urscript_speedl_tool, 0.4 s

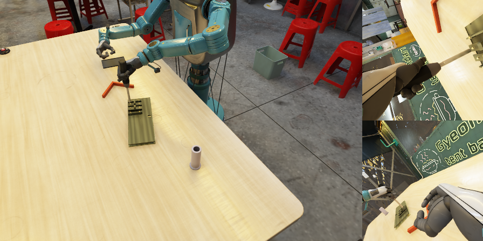R -397 704 1226, 75 19 -63, -65 4 -76, 4, tips 18 33 106, 18 60 108, 6 44 74. L -269 630 860, -34 40 -85, 92 -4 -39, 0, tips 67 -96 78, 21 -31 71, 5 -29 59. Base. Camera 833, 0 71 71, 100 -1 0

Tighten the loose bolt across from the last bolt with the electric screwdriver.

speedl(in_tool([0.000, 0.000, 0.000, 0.00, 0.00, 0.00]), a=5) # right
rq_move(245) # right
set_thumb([0.000, 0.000, 0.000]) # right
set_index([0.000, 0.000, 0.000]) # right
set_middle([0.000, 0.000, 0.000]) # right
speedl(in_tool([0.009, 0.000, 0.005, -0.01, 0.01, -0.01]), a=5) # left
rq_move(255) # left
set_thumb([0.000, 0.000, 0.000]) # left
set_index([0.000, 0.000, 0.000]) # left
set_middle([0.000, 0.000, 0.000]) # left
set_base([0.000, 0.000, 0.000])
